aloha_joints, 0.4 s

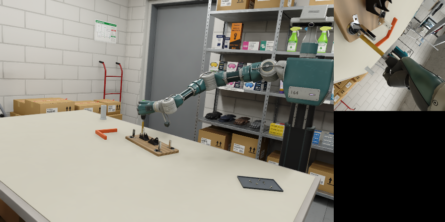R joints 21 75 -45 70 -2 -69 18, 379 -778 149, -50 -86 -12, 86 -47 -20, 0, tips 35 64 102, 20 38 68, 6 36 68, -9 32 65, -21 30 63. Torso joints 702. Base. Camera 1482 225 420, -79 -58 -18, -60 79 9
[0.369, 1.311, -0.780, 1.221, -0.031, -1.212, 0.313, 0.00, 0.035, 0.064, 0.102, 0.020, 0.038, 0.068, 0.006, 0.036, 0.068, -0.009, 0.032, 0.065, -0.021, 0.030, 0.063, 0.702, 0.000, 0.000, 0.000]

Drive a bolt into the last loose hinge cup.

[0.361, 1.307, -0.785, 1.240, -0.067, -1.246, 0.339, 0.00, 0.034, 0.065, 0.102, 0.020, 0.046, 0.056, 0.005, 0.043, 0.057, -0.009, 0.041, 0.053, -0.022, 0.039, 0.049, 0.703, 0.000, 0.000, 0.000]
